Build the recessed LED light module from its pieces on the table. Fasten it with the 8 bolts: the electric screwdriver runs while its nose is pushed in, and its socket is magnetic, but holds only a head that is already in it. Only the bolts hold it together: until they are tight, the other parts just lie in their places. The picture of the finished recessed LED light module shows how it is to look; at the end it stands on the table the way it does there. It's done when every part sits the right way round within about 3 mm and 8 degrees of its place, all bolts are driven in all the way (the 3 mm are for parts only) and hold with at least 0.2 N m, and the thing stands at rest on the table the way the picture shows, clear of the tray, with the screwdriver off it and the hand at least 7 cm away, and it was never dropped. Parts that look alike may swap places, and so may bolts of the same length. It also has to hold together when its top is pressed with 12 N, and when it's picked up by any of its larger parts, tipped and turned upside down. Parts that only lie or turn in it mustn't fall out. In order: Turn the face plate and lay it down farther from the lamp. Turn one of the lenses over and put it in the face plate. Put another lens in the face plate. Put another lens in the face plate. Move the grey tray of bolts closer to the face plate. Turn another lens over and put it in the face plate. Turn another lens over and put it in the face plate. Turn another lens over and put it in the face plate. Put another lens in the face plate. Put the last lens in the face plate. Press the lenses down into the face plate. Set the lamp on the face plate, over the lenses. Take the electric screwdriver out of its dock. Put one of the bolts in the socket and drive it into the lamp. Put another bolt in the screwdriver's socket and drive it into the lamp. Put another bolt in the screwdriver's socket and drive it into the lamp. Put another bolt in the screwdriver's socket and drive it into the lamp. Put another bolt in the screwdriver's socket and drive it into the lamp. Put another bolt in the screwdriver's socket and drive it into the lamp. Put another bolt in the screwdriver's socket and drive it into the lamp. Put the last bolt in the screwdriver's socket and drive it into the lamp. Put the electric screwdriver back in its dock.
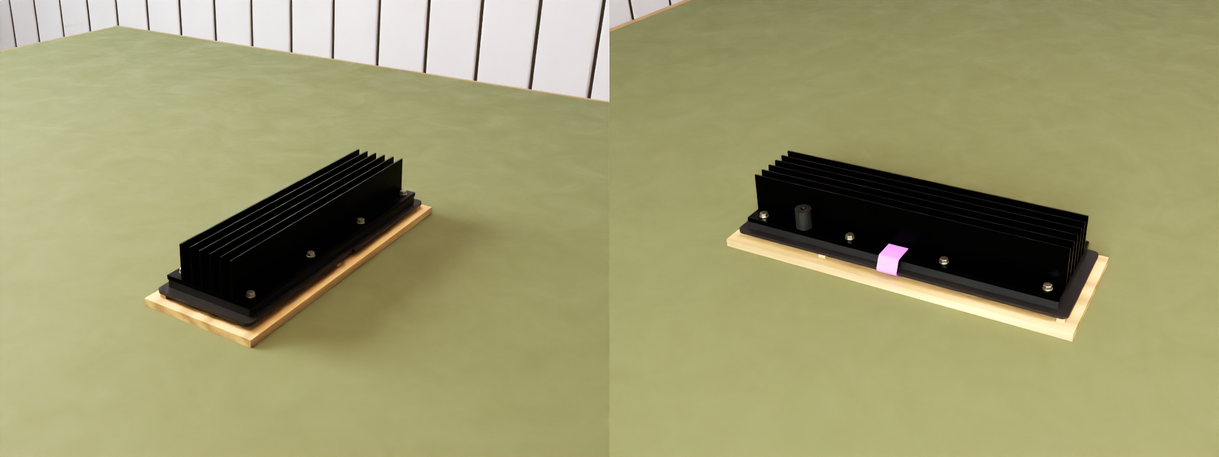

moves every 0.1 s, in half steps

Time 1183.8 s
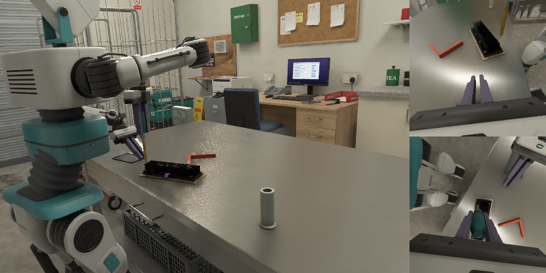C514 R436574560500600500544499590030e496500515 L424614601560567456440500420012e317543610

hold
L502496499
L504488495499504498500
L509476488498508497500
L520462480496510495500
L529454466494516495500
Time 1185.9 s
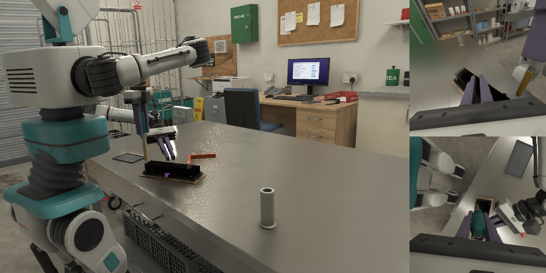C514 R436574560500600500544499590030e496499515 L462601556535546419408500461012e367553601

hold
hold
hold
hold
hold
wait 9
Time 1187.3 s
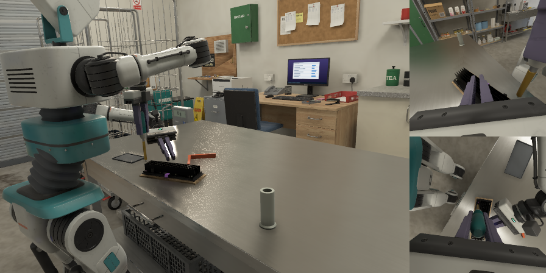C514 R436574560500600500544499590030e496499515 L463601555534547418408500461012e367553601

hold
hold
hold
hold
hold
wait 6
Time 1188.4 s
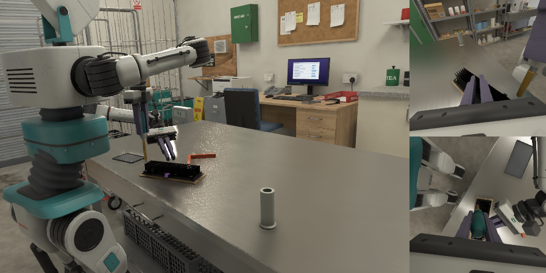C514 R436574560500600500544499590030e496499515 L463601555534547418408500461012e367553601

hold
hold
hold
hold
hold
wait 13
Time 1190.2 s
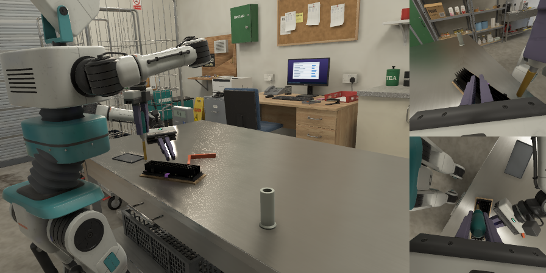C514 R436574560500600500544499590030e496499515 L463601555534547418408500461012e367553601

hold
hold
hold
hold
hold
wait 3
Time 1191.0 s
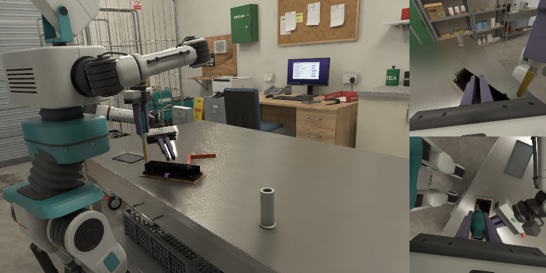C514 R436574560500600500544499590030e496499515 L463601555534547418408500461012e367553601

hold
hold
hold
hold
hold
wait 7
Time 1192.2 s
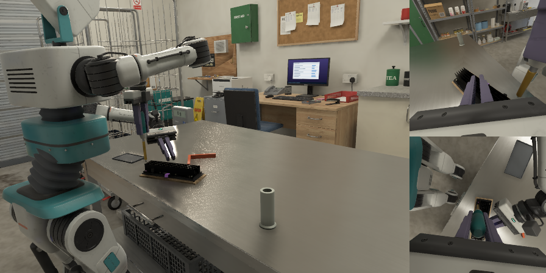C514 R436574560500600500544499590030e496499515 L463601555534547418408500461012e367553601

hold
hold
hold
hold
hold
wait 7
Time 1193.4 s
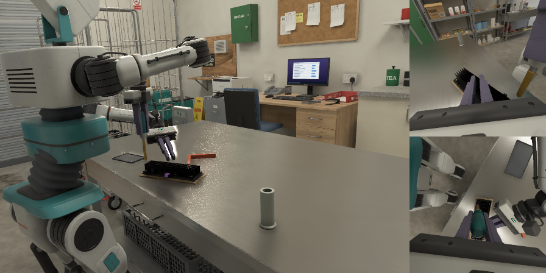C514 R436574560500600500544499590030e496499515 L463601555534547418408500461012e367553601

hold
hold
hold
hold
hold
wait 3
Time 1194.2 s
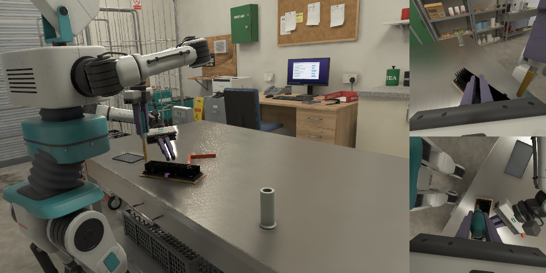C514 R436574560500600500544499590030e496499515 L463601555534547418408500461012e367553601

hold
hold
hold
hold
hold
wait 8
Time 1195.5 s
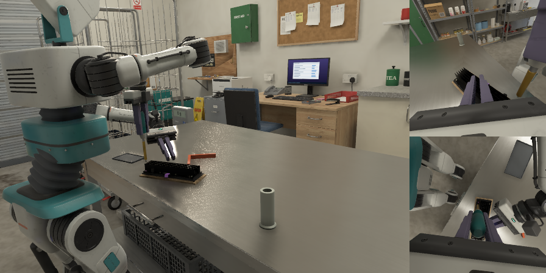C514 R436574560500600500544499590030e496499515 L463601555534547418408500461012e367553601

hold
hold
hold
hold
hold
hold
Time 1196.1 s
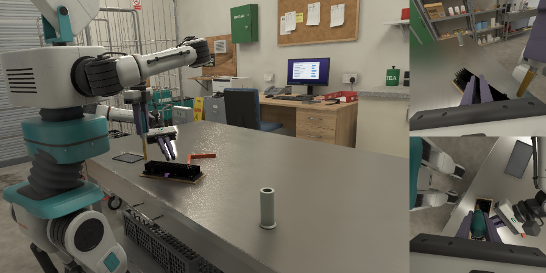C514 R436574560500600500544499590030e496499515 L463601555534547418408500461012e367553601

hold
hold
hold
hold
hold
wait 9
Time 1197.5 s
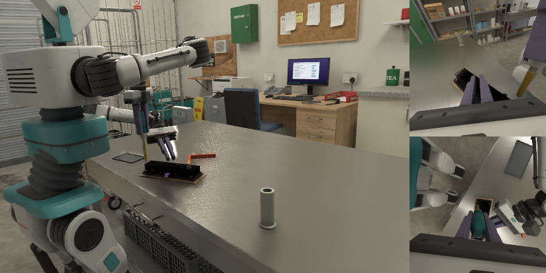C514 R436574560500600500544499590030e496499515 L463601555534547418408500461012e367553601

hold
hold
hold
hold
hold
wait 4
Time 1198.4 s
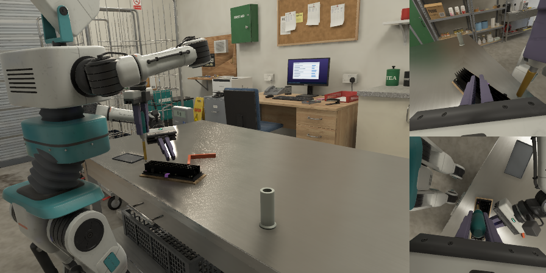C514 R436574560500600500544499590030e496499515 L463601555534547418408500461012e367553601

hold
hold
hold
hold
hold
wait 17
